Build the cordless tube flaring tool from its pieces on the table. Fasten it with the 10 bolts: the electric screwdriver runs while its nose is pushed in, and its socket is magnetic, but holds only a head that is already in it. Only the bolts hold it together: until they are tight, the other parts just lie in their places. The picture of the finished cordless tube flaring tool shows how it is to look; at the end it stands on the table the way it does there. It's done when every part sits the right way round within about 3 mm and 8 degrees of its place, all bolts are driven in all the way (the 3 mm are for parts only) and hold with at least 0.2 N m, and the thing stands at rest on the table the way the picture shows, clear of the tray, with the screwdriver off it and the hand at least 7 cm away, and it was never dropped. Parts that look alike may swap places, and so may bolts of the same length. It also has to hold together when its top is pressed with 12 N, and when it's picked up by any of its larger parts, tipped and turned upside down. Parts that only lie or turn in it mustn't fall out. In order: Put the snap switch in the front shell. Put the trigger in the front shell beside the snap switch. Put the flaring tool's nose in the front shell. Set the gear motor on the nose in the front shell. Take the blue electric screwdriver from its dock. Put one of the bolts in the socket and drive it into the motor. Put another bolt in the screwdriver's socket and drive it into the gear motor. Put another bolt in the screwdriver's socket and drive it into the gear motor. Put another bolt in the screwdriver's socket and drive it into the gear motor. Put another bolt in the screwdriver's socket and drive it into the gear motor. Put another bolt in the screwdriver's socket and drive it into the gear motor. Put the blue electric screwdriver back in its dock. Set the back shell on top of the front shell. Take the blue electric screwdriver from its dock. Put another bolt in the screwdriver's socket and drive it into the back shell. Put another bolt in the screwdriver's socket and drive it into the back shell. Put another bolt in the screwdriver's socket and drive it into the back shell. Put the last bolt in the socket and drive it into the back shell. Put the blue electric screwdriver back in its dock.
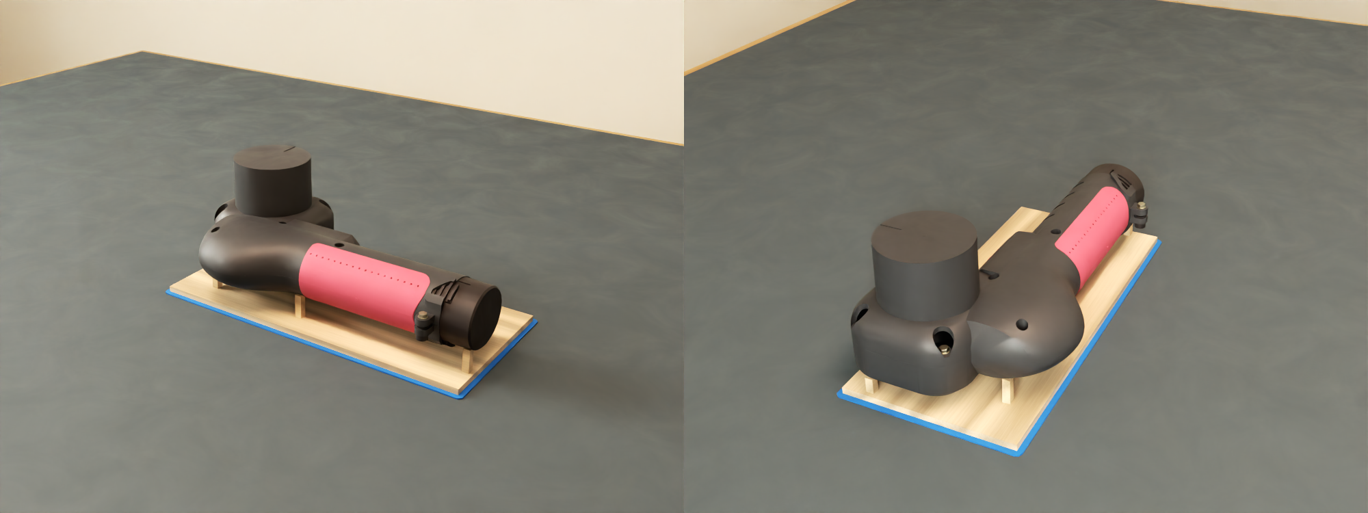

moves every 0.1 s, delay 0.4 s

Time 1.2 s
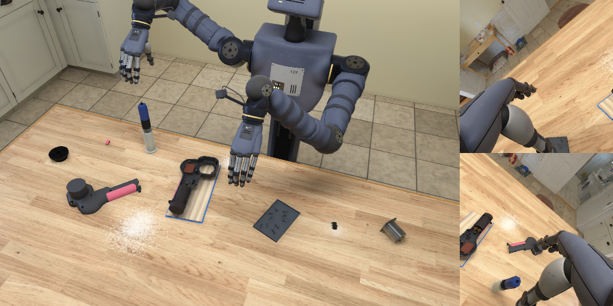C544 R427662509500600500467500405096t515488623i521606624m504606625r487607622l472604602e439643606 L507685421500600501532500595096t515512623i521394624m504394625r487393622l472396602e575689454

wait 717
B499500500
R500500501 L499500500 B490500497
R499500504500501500500 L496500502500501500500 B475500492
R498498512 L493497508 B462500487
R498497517499502500500 L493495511499502500500 B456501484
R499498512 L494497508 B458501484
R499500501 L497501500 B468500489
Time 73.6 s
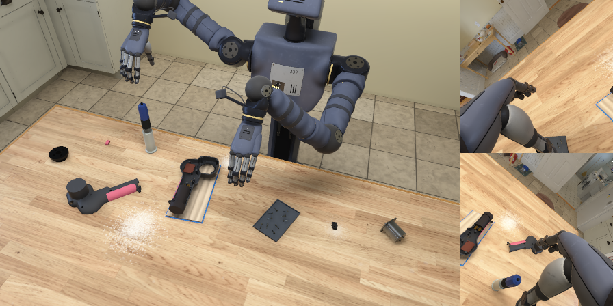C544 R427663511500600501467501406096t515488623i521606624m504606625r487607622l472604602e440643608 L507686423500600501533499594096t515512623i521394624m504394625r487393622l472396602e575689456

R501501490501499500500 L504503492 B484500496
R502502486 L507504490501499500500 B496500492
R499502496501501500500 L498503495501500500500 B501500477
R494500516500503500500 L483500508500503500500 B501500459
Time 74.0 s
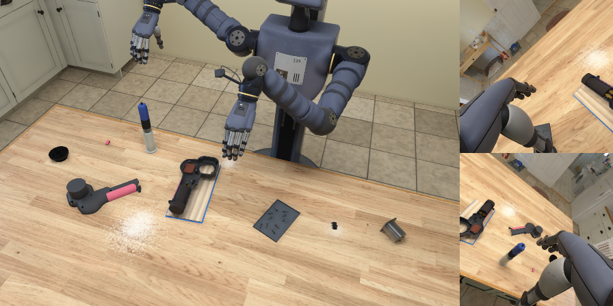C544 R430662541500600499460499408096t515488623i521606624m504606625r487607622l472604602e449644633 L504684447500600500539500592096t515512623i521394624m504394625r487393622l472396602e574688473

R491499534499505500500e515506520 L472497521499506500500 B500500446
R494500535499506500500 L473498522499506500500 B499500440
R498499521500504500500 L483499513500504500500 B500500442
R501499503e506497503 L497500501 B500500452
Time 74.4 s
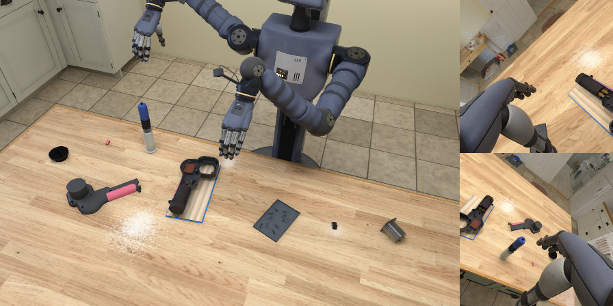C544 R428662551500600501453501412096t515488623i521606624m504606625r487607622l472604602e455645646 L494686451500600501547499588096t515512623i521394624m504394625r487393622l472396602e567688477

R501500486501498500500 L508501489500498501500 B500500467
R502500474501495500500 L519501481500495501500 B500500485
R501500468500494500500 L525500477500494500500
R501500469500495500500 L524501478501494500500
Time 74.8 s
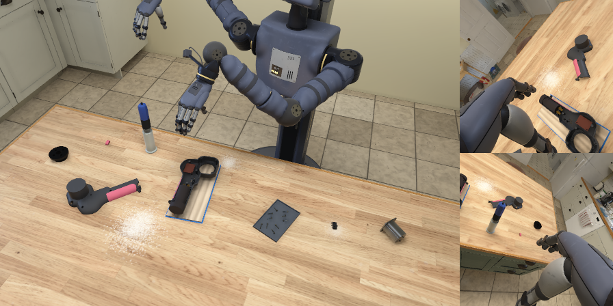C544 R424662586500600499434500425096t515488623i521606624m504606625r487607622l472604602e473646669 L465685474500600501566499575096t515512623i521394624m504394625r487393622l472396602e544686483

R502500479500496500500 L516501486501496500500
R501499491 L508499495
hold
hold
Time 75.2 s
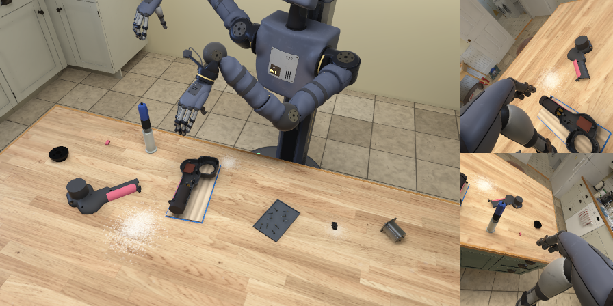C544 R424663578500600500438501422096t515488623i521606624m504606625r487607622l472604602e468643666 L471685468500600501562500579096t515512623i521394624m504394625r487393622l472396602e547689479

hold
L500500499
hold
hold
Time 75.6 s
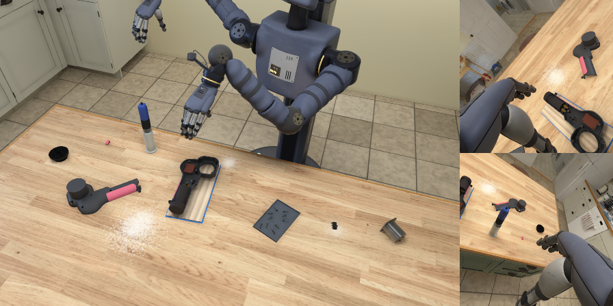C544 R424662575501600500439500420096t515488623i521606624m504606625r487607622l472604602e467642664 L473685467500600501561499580096t515512623i521394624m504394625r487393622l472396602e548689478

hold
hold
hold
hold
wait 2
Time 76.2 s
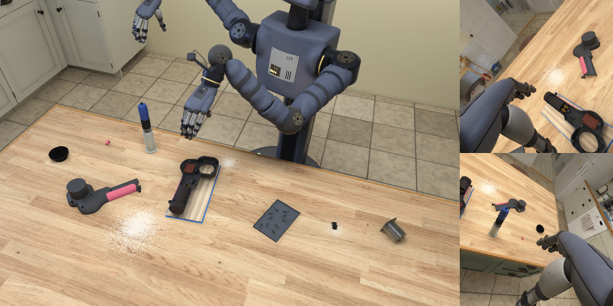C544 R424662575500600500439500420096t515488623i521606624m504606625r487607622l472604602e467642664 L473685467500600501561499580096t515512623i521394624m504394625r487393622l472396602e548689478

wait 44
Lm500502500
Li498500500m500519499r500511501l500502501
Li496500500m500544485r500542494l502524507
Li495500500m502556462r502564467l506554496
Lm502542456r503552448l507562468
Li498500500m502519468r502523455l504538454
Lr501503475l502512463
Lm500501494l500499483
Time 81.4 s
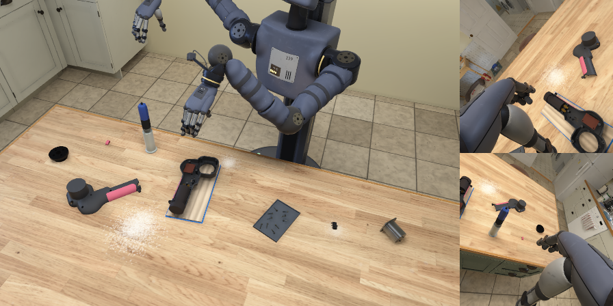C544 R424662575500600500439500420096t515488623i521606624m504606625r487607622l472604602e467642664 L473685467500600501561499580086t515512623i518395624m504427618r487421620l473410608e548689478

Lm500500495r500501497
Lr500500498
Lr500500499
hold
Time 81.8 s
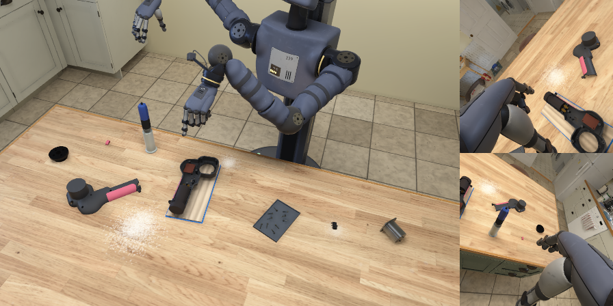C544 R424662575500600500439500420096t515488623i521606624m504606625r487607622l472604602e467642664 L473685467500600501561499580071t515512623i516395624m506457578r490459568l478461563e548689478

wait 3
L501501499t500496501i500504501
L505503496501499501500t500488501i500511501e507500494
L511506491502497501500t500489501i500511501e515501487
L519511485504495502500t500488499i500514495e524504481
L525516479506494503500t500490494i500513488e533507477
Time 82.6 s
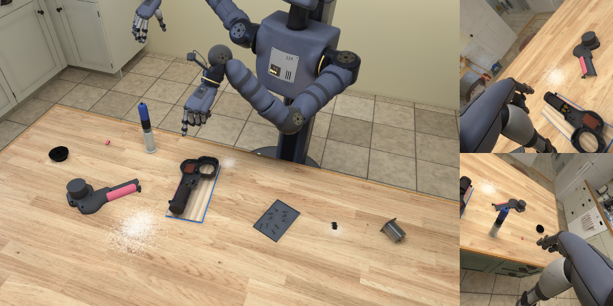C544 R424662575500600500439500420096t515488623i521606624m504606625r487607622l472604602e467642664 L473685467500600501561499580071t515512623i516395624m506457574r490460566l478461560e548689478

L531520475507493504500t500488487i501514483e542507474
L535524474507492504500t501489484i501510487e549507474
L537523473507491503500t501490488i501510494e549508479
L539523473506491503500t501489493i500503498
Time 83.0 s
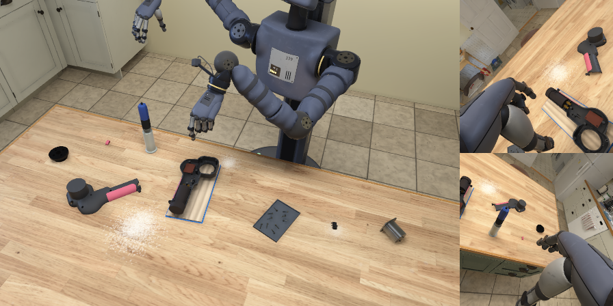C544 R424662575501600500439500420096t515488623i521606624m504606625r487607622l472604602e467642664 L481690461496600506555497583045t515496623i516415620m506457574r490460566l478461560e559691470

L540523474505491503500i500505500
L541522475504491502500t500497499i501505499r500500499l501500499
L541521478503491501500t500494498i502511496m500500497r500500497l501500497
L541521481502491501500t501487496i503516493e541513499
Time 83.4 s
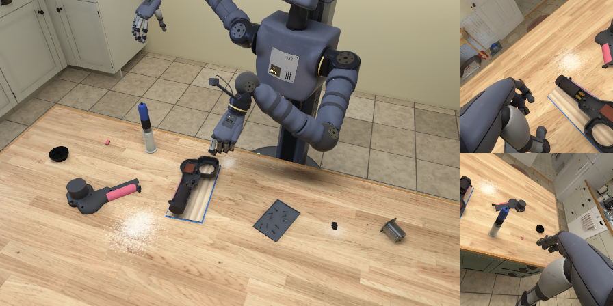C544 R425662575500600500439500420096t515488623i521606624m504606625r487607622l472604602e467642664 L497700450489598515544491589025t517482607i517427608m506457574r490460566l478461560e580696461

L541521482502492500500t501486496m500500497r500500497l501500497
L542522482501493500500t500504502i498492504m500500502r500500502l500500502
L543523483500493500500r500500502l500500502
L543523484499492499500
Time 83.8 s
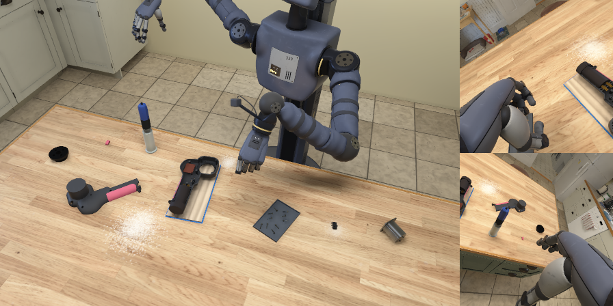C544 R424662575501600500439500420096t515488623i521606624m504606625r487607622l472604602e467642664 L515710440484597518532488594011t517473605i519438604m506457572r490460564l479461558e598704460

L543521485499493498500t500504501m500500501r500500501l500500501
L543520485499494498500m500500501
L543520486498495497500
L544521487497495497500
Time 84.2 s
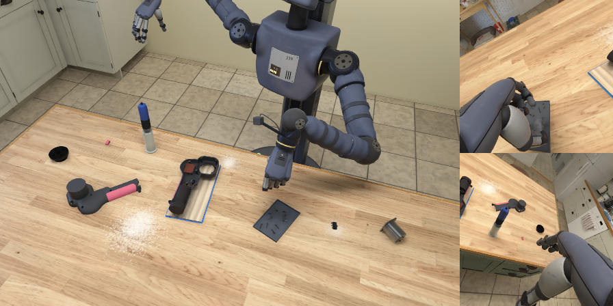C544 R425662575501600500439500420096t515488623i521606624m504606625r487607622l472604602e467642664 L531719433482597517522488597015t517475606i517432607m506457573r490460565l479461559e612708462

L543523489497496497500
L543524490496497496500
L543524491496498495500
L543524491496499495500
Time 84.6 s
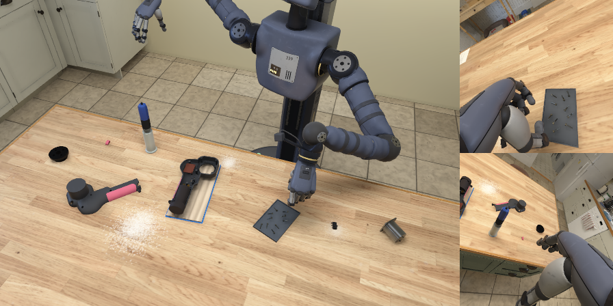C544 R424662575501600500439500420096t515488623i521606624m504606625r487607622l472604602e467642664 L553729426484598512512490599018t517477607i517430608m506457574r490460566l479461560e635708468

L540524491496500495500
L537525492496501495500
L531522494496501495500
L525516496497501496500
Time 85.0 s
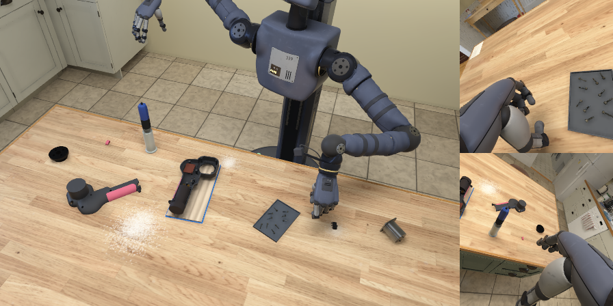C544 R425662575501600500439500420096t515488623i521606624m504606625r487607622l472604602e467642664 L570739422490599506508495600018t517477607i517430608m506457574r490460566l479461560e648705474

L518511497498501497500
L511507498
L505504498499500499500
hold
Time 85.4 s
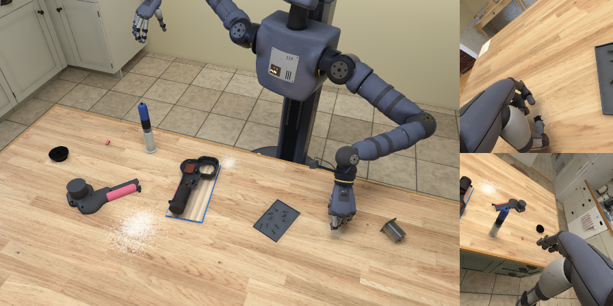C544 R425662575500600500439500420096t515488623i521606624m504606625r487607622l472604602e467642664 L585749419497600500509500600018t517477607i517430608m506457574r490460566l479461560e660696481

L500500500
hold
hold
hold
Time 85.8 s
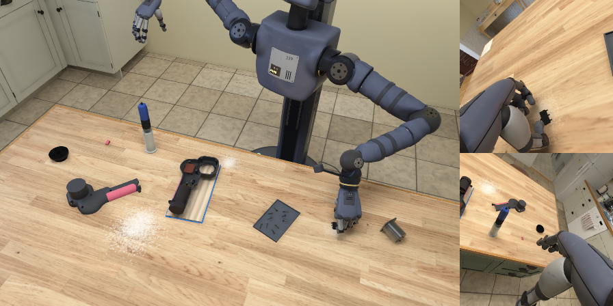C544 R425662575500600500439500420096t515488623i521606624m504606625r487607622l472604602e467642664 L590752418499600499510501599018t517477607i517430608m506457574r490460566l479461560e663692482

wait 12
L501501501
L501505502
L501508503
L500511502
L500512501
L500510500
L500507500
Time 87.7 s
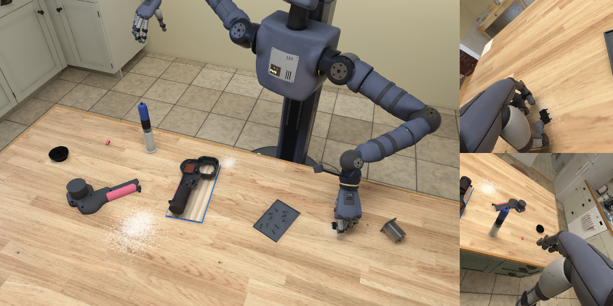C544 R425662575500600500439500420096t515488623i521606624m504606625r487607622l472604602e467642664 L590753419500600499510501599018t517477607i517430608m506457574r490460566l479461560e663692482

L500504500
hold
hold
hold
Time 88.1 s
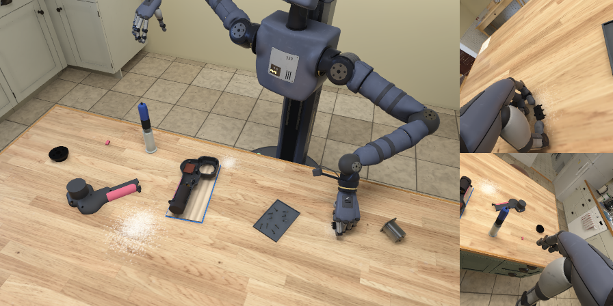C544 R425662575500600500439500420096t515488623i521606624m504606625r487607622l472604602e467642664 L590757419500600499510501599018t517477607i517430608m506457574r490460566l479461560e663694482

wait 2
Lt499500500
Lt500496500i500504500
Lt500495500i500505500
L499502501i501505500
Li501505500
Li501505500
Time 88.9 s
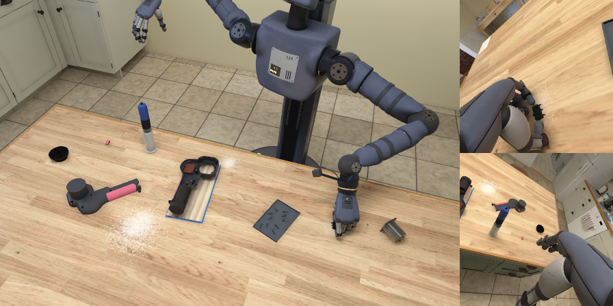C544 R425662575500600500439500420096t515488623i521606624m504606625r487607622l472604602e467642664 L590758419499600498510502600018t517477606i517430608m506457574r490460566l479461560e663694482

Lt501498500i500505500
Lt501501500i500501500
Lt501498499i500502499m500500498r500500499l500500499
Lt501495498i501504498m500500497r500500497l501500497
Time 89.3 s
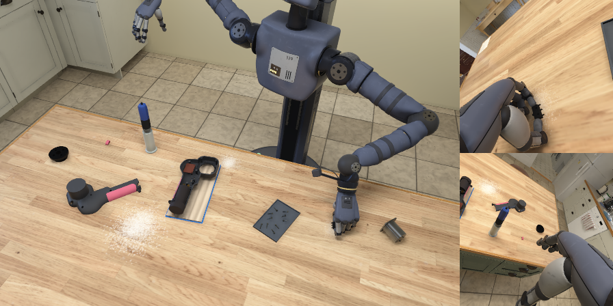C544 R425662575500600500439500420096t515488623i521606624m504606625r487607622l472604602e467642664 L590758419500600498510502599012t516473606i518435608m506457574r490460566l479461560e663694482

Lm500500497
Lt500494499i501507498m500500497r500500497
Lm500500497r500500497l501500497
Lt500495498m500500497
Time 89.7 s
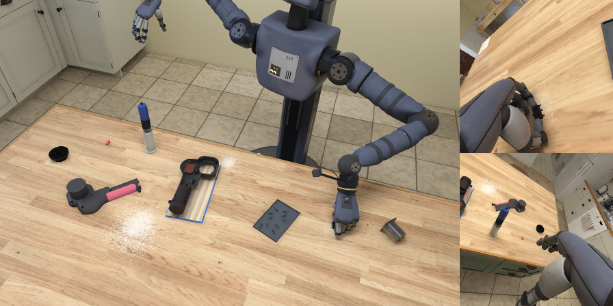C544 R425662575500600500439500420096t515488623i521606624m504606625r487607622l472604602e467642664 L590758419500600498510502599011t517473606i518436607m506457573r490460565l478461559e663694482

Lm500500497r500500497
Li501507497m500500497r500500497l500500498
Lm500500497l500500498
L500502500501500500500m500500497r500499498
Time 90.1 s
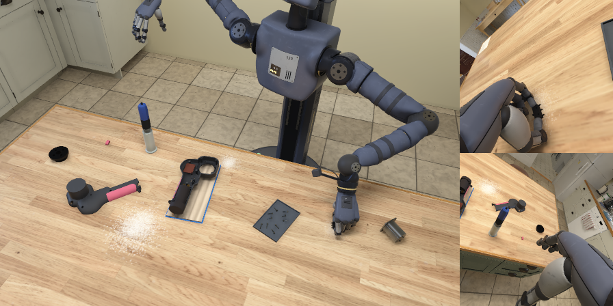C544 R425662575500600500439500420096t515488623i521606624m504606625r487607622l472604602e467642664 L590758419499600498510502599010t517472606i518436608m506457569r490460561l479461556e663694482

Ll500499498
Lm500499498
Lr499499499
Lm500499499r499499499l500499499
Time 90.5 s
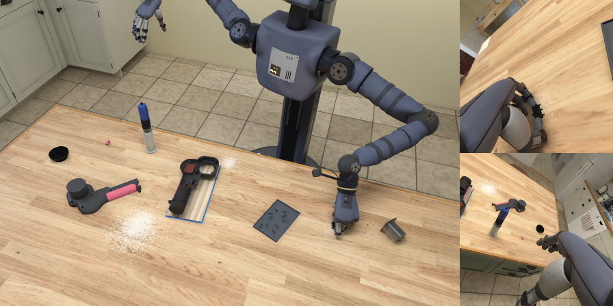C544 R425662575500600500439500420096t515488623i521606624m504606625r487607622l472604602e467642664 L590758419499600498510502599010t517471606i518436608m506457566r491460558l479461553e663694482

Lm500499499
Lr500499499l500499500
Lr500498499l500499500
hold
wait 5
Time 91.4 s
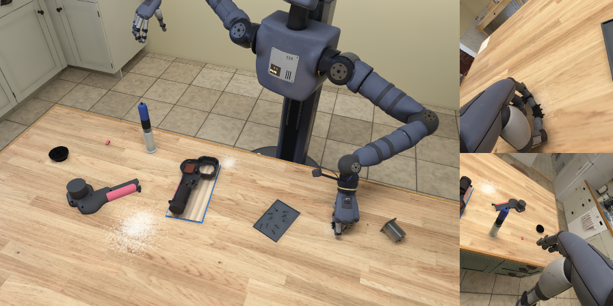C544 R425662575500600500439500420096t515488623i521606624m504606625r487607622l472604602e467642664 L590758419499600499510501600010t517471606i518436608m506455562r490457556l478458551e662694482

hold
hold
hold
Lt499496498
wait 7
L501496500
L500490501
L492483502501499501500
L482479505502498502500
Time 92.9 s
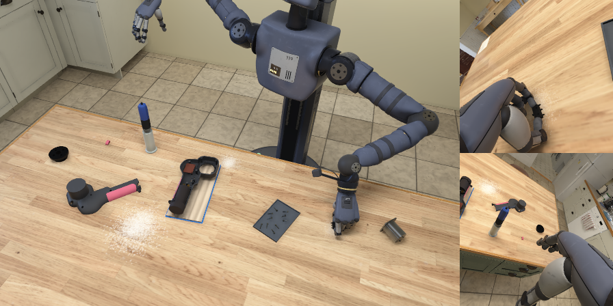C544 R425662575500600500439500420096t515488623i521606624m504606625r487607622l472604602e467642664 L590758419499600499510501600010t517471606i518436608m506455562r490457556l478458551e662694482

L469484506503496503500
L457492506504495504500
L452496508504495504500
L452496510504496504500
